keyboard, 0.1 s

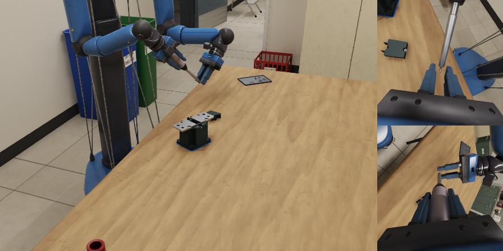R -45 523 1571, 60 71 37, 55 -70 45, 35. L 44 630 1648, -50 76 -42, -64 0 77, 22. Base. Camera 737, -1 46 89, 100 2 0

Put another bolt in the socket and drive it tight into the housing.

R> a1 r1 s1 x8 L> d1 r1 w1
